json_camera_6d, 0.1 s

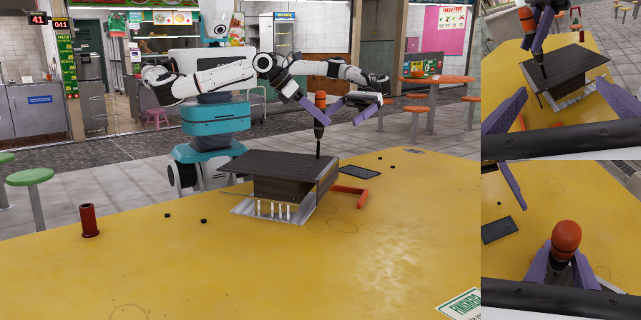R 259 -122 1186, 75 65 16, -5 30 -95, 34. L 342 -143 1339, -73 53 -43, -60 -21 77, 128. Base. Camera 500, -4 -96 -29
{"right": {"position": [0.259, -0.122, 1.186], "rotation": [0.662, -0.704, -0.255, -0.053, 0.296, -0.954], "gripper": 0.034}, "left": {"position": [0.342, -0.143, 1.339], "rotation": [-0.319, -0.821, -0.474, -0.604, -0.210, 0.769], "gripper": 0.128}, "base": [0.000, 0.000, 0.000]}

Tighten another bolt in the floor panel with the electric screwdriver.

{"right": {"position": [0.258, -0.115, 1.188], "rotation": [0.662, -0.705, -0.255, -0.054, 0.295, -0.954], "gripper": 0.000}, "left": {"position": [0.343, -0.142, 1.338], "rotation": [-0.319, -0.820, -0.475, -0.604, -0.211, 0.769], "gripper": 0.128}, "base": [0.000, 0.000, 0.000]}
